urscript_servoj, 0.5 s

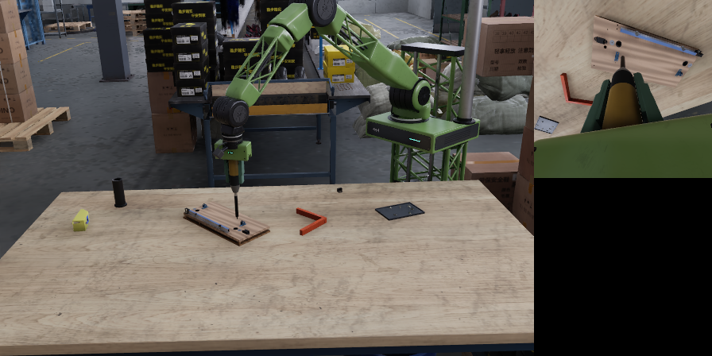R joints -2 52 82 0 46 148, 989 38 179, -1 -1 -100, 58 -81 0, 34. Torso joints 698. Base. Camera 1905 1435 845, -56 -74 -37, -79 61 -3
servoj([-0.0424, 0.9039, 1.4372, -0.0087, 0.8078, 2.5761])
rq_move(171)
set_torso([0.698])
set_base([0.000, 0.000, 0.0000])

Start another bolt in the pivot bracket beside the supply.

servoj([-0.0555, 0.9164, 1.4340, -0.0084, 0.7984, 2.5892])
rq_move(196)
